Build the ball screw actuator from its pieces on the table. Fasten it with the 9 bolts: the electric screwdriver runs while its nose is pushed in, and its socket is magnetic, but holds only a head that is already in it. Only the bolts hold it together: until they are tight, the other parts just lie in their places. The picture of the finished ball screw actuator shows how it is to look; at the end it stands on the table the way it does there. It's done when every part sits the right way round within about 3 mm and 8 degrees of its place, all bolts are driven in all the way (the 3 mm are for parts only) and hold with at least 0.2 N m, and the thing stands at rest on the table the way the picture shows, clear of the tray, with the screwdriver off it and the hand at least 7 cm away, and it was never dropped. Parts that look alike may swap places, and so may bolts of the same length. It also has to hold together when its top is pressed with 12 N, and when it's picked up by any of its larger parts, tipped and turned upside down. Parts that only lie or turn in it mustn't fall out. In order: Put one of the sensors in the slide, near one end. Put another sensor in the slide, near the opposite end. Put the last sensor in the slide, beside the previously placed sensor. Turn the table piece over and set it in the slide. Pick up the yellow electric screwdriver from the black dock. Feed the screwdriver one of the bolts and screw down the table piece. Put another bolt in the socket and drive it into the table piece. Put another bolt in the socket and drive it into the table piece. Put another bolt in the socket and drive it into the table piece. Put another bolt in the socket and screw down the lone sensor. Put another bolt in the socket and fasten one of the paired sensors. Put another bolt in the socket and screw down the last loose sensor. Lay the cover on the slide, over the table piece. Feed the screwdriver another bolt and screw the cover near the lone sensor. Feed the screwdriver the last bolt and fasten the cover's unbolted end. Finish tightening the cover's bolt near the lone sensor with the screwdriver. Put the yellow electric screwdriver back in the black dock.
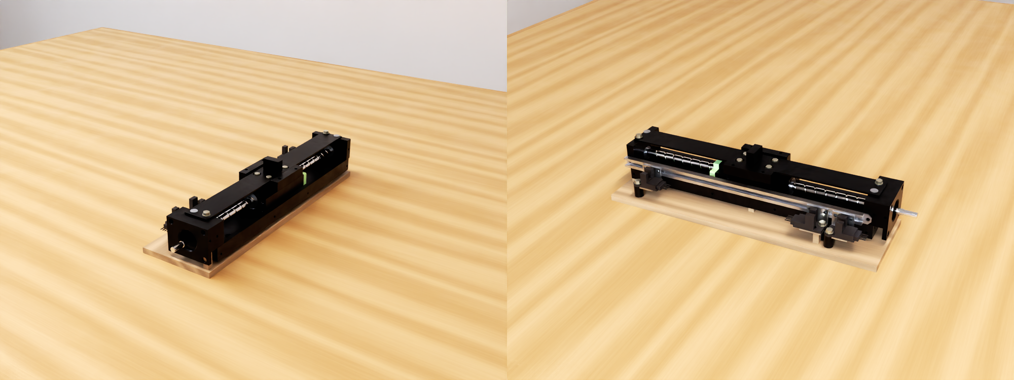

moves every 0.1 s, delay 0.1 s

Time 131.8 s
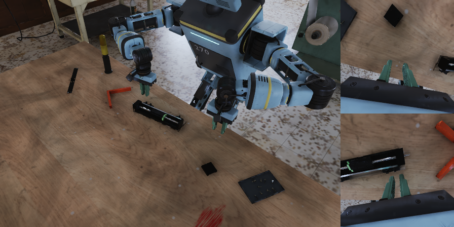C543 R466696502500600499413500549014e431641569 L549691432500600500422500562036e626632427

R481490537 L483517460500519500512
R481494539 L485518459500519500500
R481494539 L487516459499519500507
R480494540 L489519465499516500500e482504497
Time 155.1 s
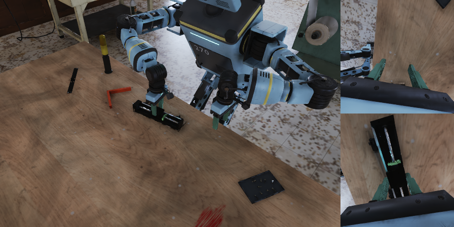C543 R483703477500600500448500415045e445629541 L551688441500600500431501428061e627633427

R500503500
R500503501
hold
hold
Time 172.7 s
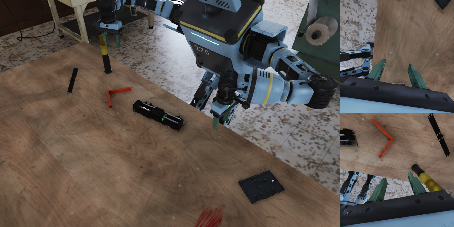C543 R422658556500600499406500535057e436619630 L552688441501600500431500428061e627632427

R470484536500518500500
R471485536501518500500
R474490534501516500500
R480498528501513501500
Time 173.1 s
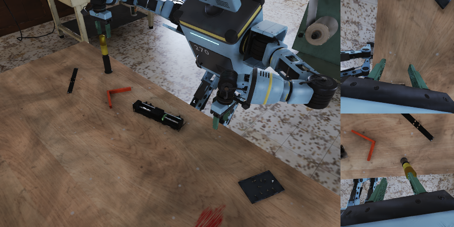C543 R408651572500600499420501559057e439623637 L552688441501600500431500428061e627632427

R489506515500507501500
R496510504
R499508500501501500500
hold
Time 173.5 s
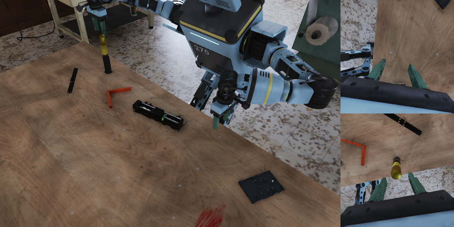C543 R403652579500600499427501569057e441626640 L552688441501600500431500428061e627632427

hold
hold
hold
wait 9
R501505500
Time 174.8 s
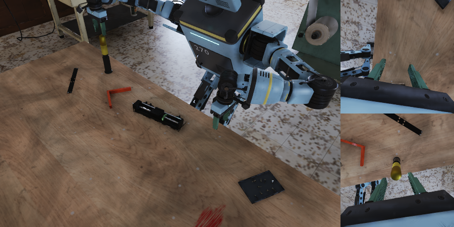C543 R403653579500600500428500569057e441626640 L552688441501600500431500428061e627632427

R503512499
R503519499
R502523500
R502524501
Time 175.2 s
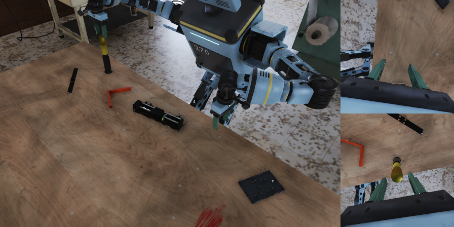C543 R404658579500600500428500569057e441627641 L552688441501600500431500428061e627632427

R501524501
R501525500
R501525500
R500521500
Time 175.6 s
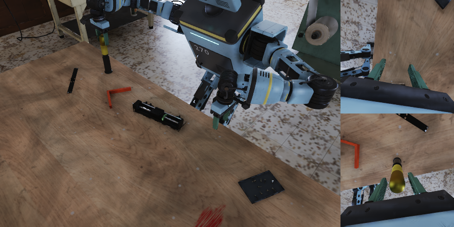C543 R404669579500600500428500569057e443630644 L552688441501600500431500428061e627632427

R500515500
R500508500
hold
hold
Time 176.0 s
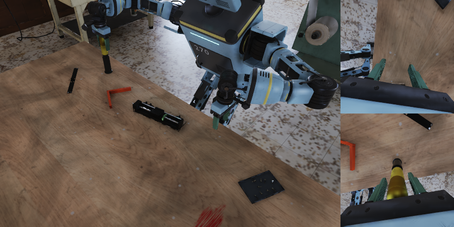C543 R404676579500600500428500569057e443631644 L552688441501600500431500428061e627632427

R500500500500500500460
R500500500500500500460
R500500500500500500460
R500500500500500500460
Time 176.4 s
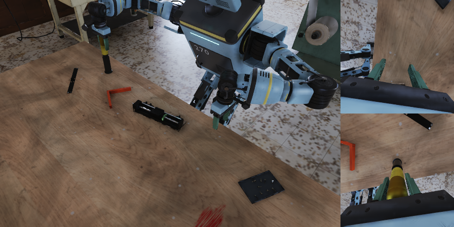C543 R404676579500600500428500569036e444631644 L552688441501600500431500428061e627632427

R500500500499500500490
R500500500499500500490
R500500500500500500490
hold
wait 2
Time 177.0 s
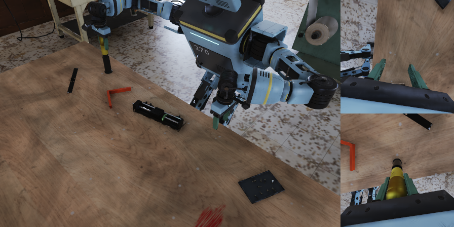C543 R404676579500600500428500569035e444631645 L552688441501600500431500428061e627632427

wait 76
R500494500
R500486500
R499475499
R499468498
R498464498
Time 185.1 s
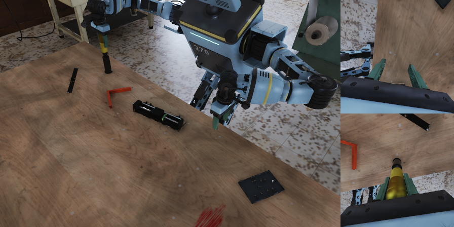C543 R404670579500600500428500569035e443630644 L552688441501600500431500428061e627632427

R498464500
R500466500
R500467499 L500500500
R500473499
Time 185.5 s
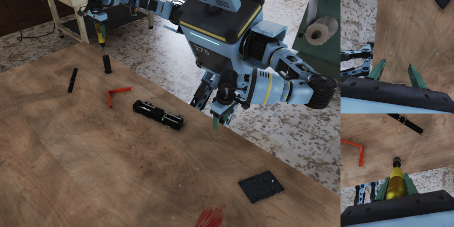C543 R403655579500600500428500569035e441627641 L552688441501600500431500428061e627632427

R500480500
R500488501
hold
hold
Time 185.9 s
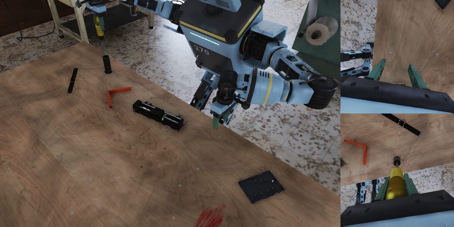C543 R403646579500600500428500569035e440624638 L552688441501600500431500428061e627632427

hold
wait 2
B500503500
B500509500
B500516500
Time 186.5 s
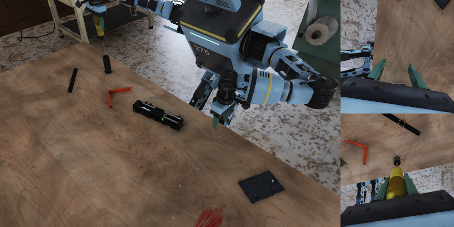C543 R404647579500600500428500569035e440624638 L552688441501600500431500428061e627632427

B500522500
B500528500
B500531500
B500533500
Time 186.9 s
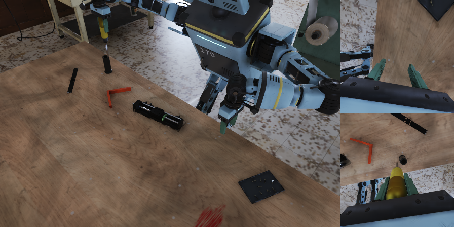C543 R411647571500600500428500569035e447624632 L560688434501600500431500428061e634632421

B500532500
B500531500
B500527500
B500522500
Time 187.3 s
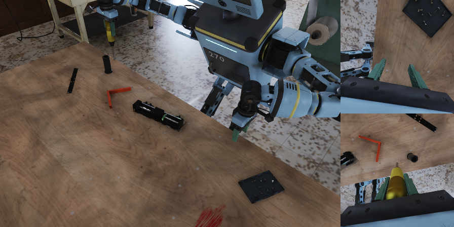C543 R422646561500600500428500569035e457624622 L570688424501600500431500428061e644632411

B500516500
B500509500
hold
hold
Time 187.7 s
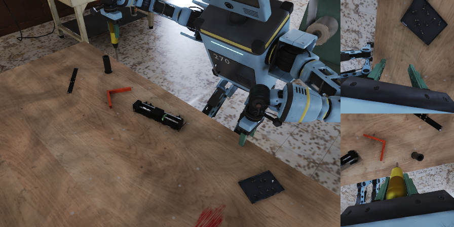C543 R426646557500600500428500569035e462624617 L575688419501600500431500428061e650632406

hold
hold
hold
hold
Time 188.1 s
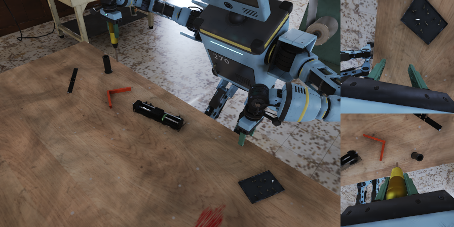C543 R426646557500600500428500569035e462624617 L574688420501600500431500428061e650632406

hold
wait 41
L500500500500500500496
R504498495 L501502495501502501500
R510498487500499500500 L503505488502504502487
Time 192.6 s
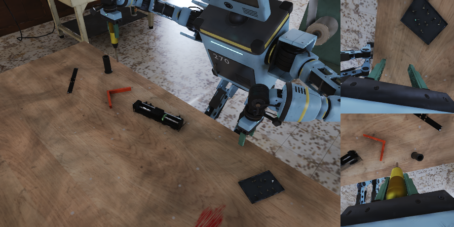C543 R426646557500600500428500569035e462624617 L574688420501600500430500428057e650632406

R518499478500498500500 L506509479503507503500
R526499470500497500500 L508512472504511504489
R529499465500497500500 L509514466505513504500
R528500462500497500500 L510516463506513505489
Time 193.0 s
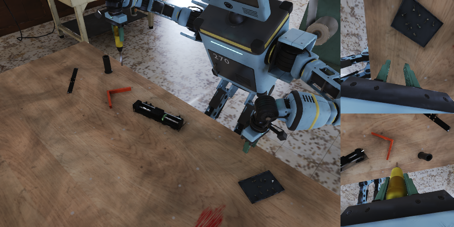C543 R435646546500600500426500567035e461623613 L577692410496600506422501438037e655634408

R527500461500497500500e491487477 L510516462507514505500
R528499460500496500500 L510516462507515504490
R528498460499496500500 L509515463507514504500
R528499460499497499500 L509515463507514504494
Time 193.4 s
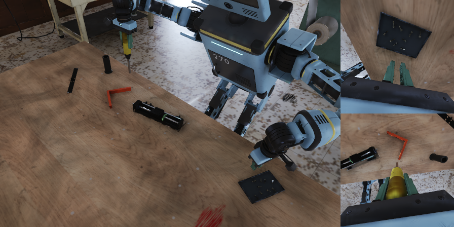C543 R448647529500600500422499563035e456618603 L581699393492598519410501456015e658637409

R528499461500497500500 L508517468505512502500e485503494
R528498460500497500500 L505519476504509501500
R528497460500497500500e497485462 L502517486502505501500
R528498461500496500500 L501514494
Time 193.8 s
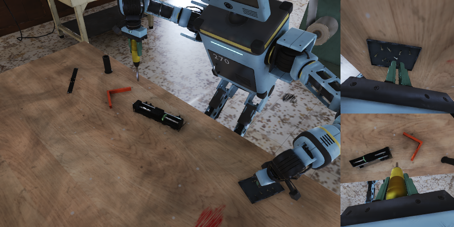C543 R460646511500600500419500559035e453613587 L584707380493596528404501471009e652639407

R529498461499496500500 L501508499
R529497460499497500500
R529497459500497500500e506487456
R528498459500496500500
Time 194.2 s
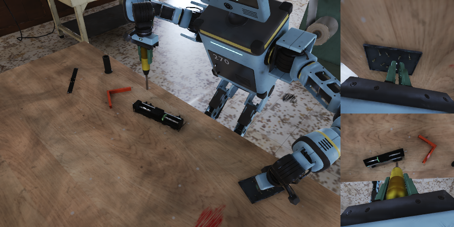C543 R473646494500600500416500555035e453607569 L584710380493596528404501471009e651641406

R528498460499496500500
R528498462499497500500
R528498463500497500500e515492460 L500500500
R529500463500497500500
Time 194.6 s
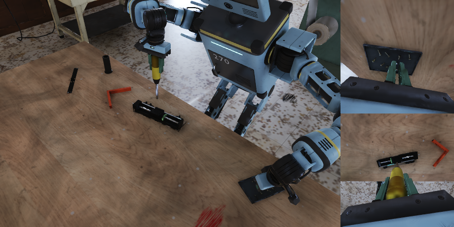C543 R485646476500600500413500550035e458604550 L584710380493596528404501471009e651640406

R529501463499496500500
R529501462499496500500
R529499462500497500500
R529498462500497500500
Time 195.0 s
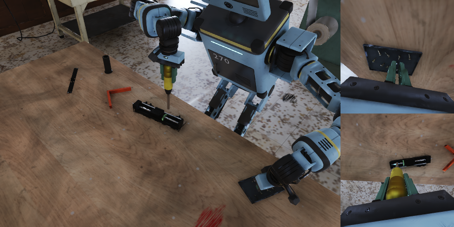C543 R498646459500600500411500545035e466602531 L584710380493596528404501471009e651640406

R528498464499497500500
R526499466499497500500
R520499473
R513499482500498500500
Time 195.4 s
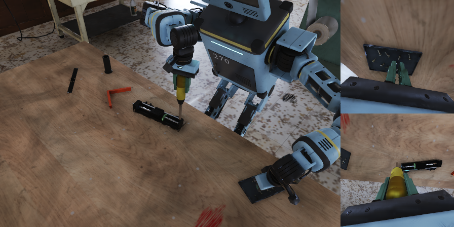C543 R510646444500600500409500541035e479602515 L584710380493596528404501471009e651640406

R505498491
R501498497
hold
hold
hold
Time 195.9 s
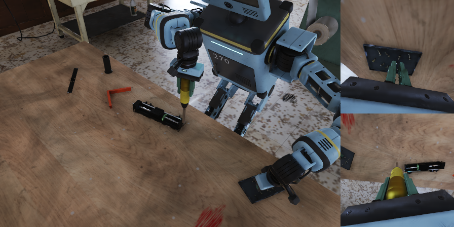C543 R513646440500600500408500540035e484603511 L584710380493596528404501471009e651640406

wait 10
L500501499
L500504498
L500507497
L500507497
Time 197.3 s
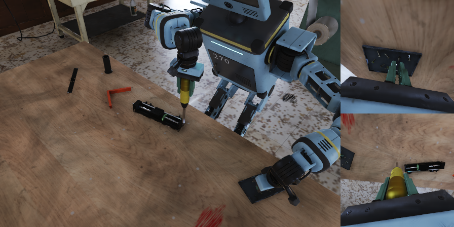C543 R513646440500600500408500540035e484603511 L584711379492596528404501471009e650640406

L500506499
L499505500
L499504500
hold
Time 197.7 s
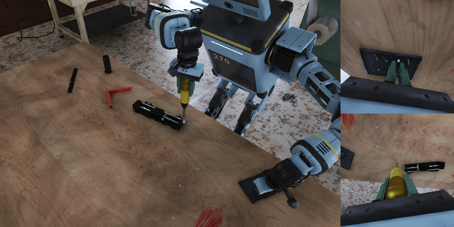C543 R513646440500600500408500540035e484603511 L584714378492596528404501471009e649641406

L500502501500500500491
hold
hold
hold
hold
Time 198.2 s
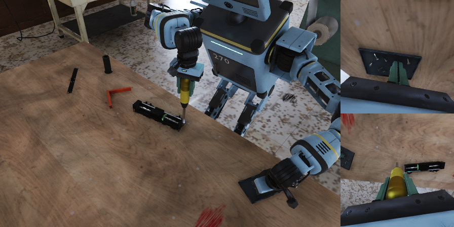C543 R513646440500600500408500540035e484603511 L584714378492596528404501471002e649641406

hold
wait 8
L501495501
L499486503500502500500
L490480510496509500500
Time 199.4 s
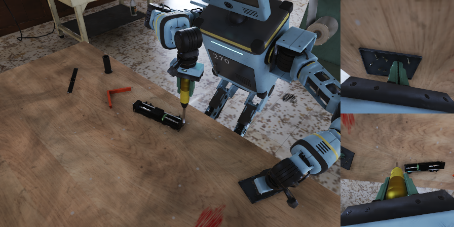C543 R513646440500600500408500540035e484603511 L584713379493596528404501471002e650641406

L479480518492517499500
L472483524490523498500
L469486527489526499500
L468487529488527501500e481493495
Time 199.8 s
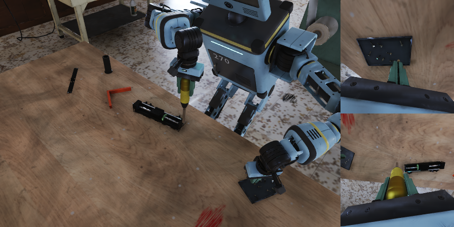C543 R513646440500600500408500540035e484603511 L576705386499598519400500494002e647639405

L466487529486527503500
L465488527484527505500
L464489526482527507500
L463490526481527510500e484496497
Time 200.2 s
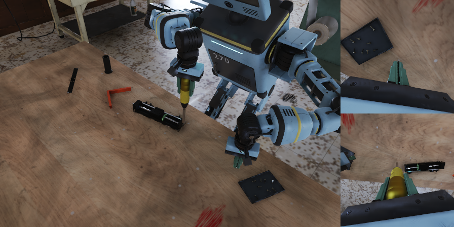C543 R513646440500600500408500540035e484603511 L561699398499600497406500535002e638637403

Re501497502 L463491528481527513500
L463493529482526516500
L462494529484526518500
L461497529485526519500
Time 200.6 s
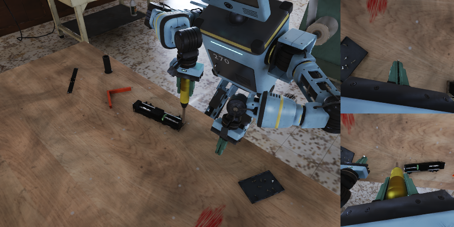C543 R513646440500600500408500540035e485602511 L544695410474593473428500570002e632636402

L460497529487526521500
L460498530489526523500
L462498532491526524500
L467499533494524523500e500522503
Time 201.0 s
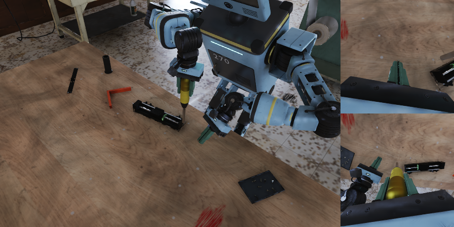C543 R513646440500600500408500540035e485602511 L527694423437573474461500592002e629643402

L472501531496521521500
L480502523498516516500
L487501514499511511500
L493501506500505506500
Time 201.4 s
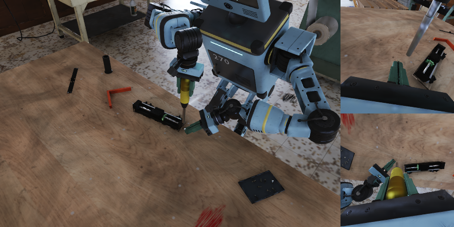C543 R513646440500600500408500540035e485602511 L514693436413549493492500600002e629652404

hold
L500501499500500500500
L500500499
hold
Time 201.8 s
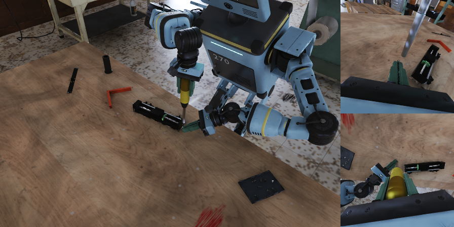C543 R513646440500600500408500540035e485602511 L512694438410544497497500600002e629654404

hold
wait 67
R499503499
R498508497
R498510496
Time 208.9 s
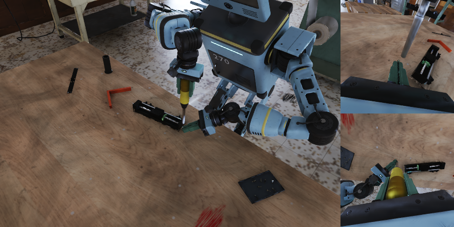C543 R512647440500600500408500540035e485603511 L512694438410544497497500600002e629654404

R498509497
R499506498
R500504500
R500502500
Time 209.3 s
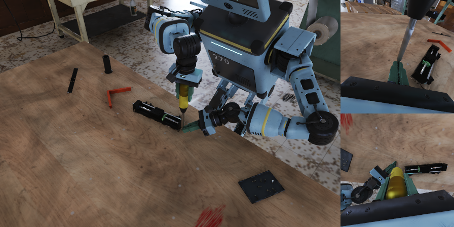C543 R512651438500600500408500540035e484605510 L512694438410544497497500600002e629654404

R499500499
R500498499
R501498500499500501500
R502498501 L501499501
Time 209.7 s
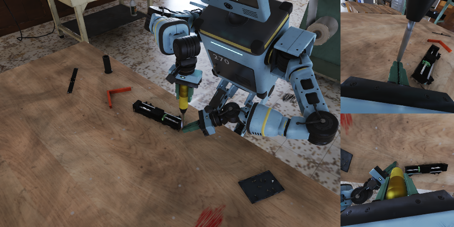C543 R512651438500600500408500540035e484605510 L512694438410544497497500600002e629654404

hold
hold
R500500501
hold
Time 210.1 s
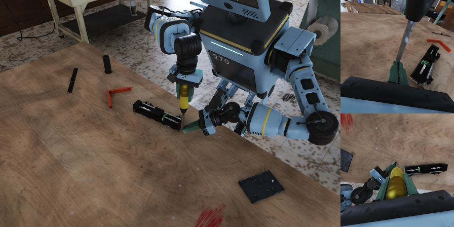C543 R512651438500600499408500540035e484605510 L512693438410544497497500600002e629654404

R499500500
hold
hold
hold
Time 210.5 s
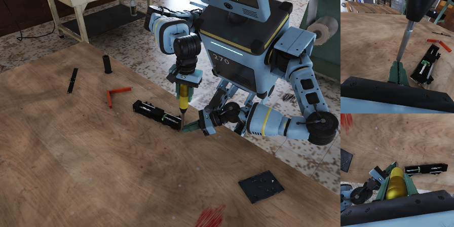C543 R512652439500600500408500540035e484605510 L512694438410544497497500600002e629654404

R501500499 L500499500
R501500499500508500500
R501500500500518500500
R501500501500523500500
R501500501500525500500
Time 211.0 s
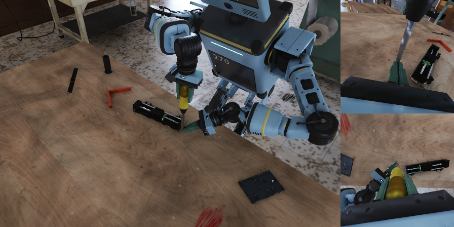C543 R512652438500600500414500552035e485605510 L512694438410544497497500600002e629654404

R500500500500525500500
R500500500500525500500
R501499500500525500500
R501498499500525500500
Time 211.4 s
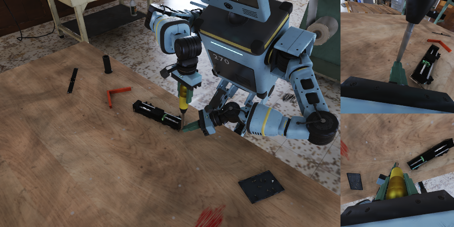C543 R512652438500600500440500580035e485603510 L512693438410544497497500600000e629654404

R500498499500525500500
R500499499500525500500
R500499500500524500500
R500498500500524500500
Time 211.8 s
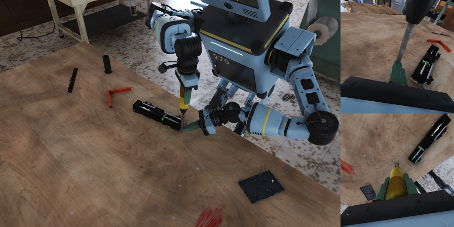C543 R512652438500600500475500597035e486602510 L512693438410544497497500600000e629654404

R500499500500517500500
R501500500500507500500
hold
hold
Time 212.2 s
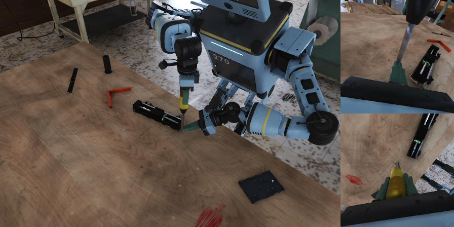C543 R513652438500600500499500600035e486601510 L512693438410544497497500600000e629654404

hold
hold
hold
hold
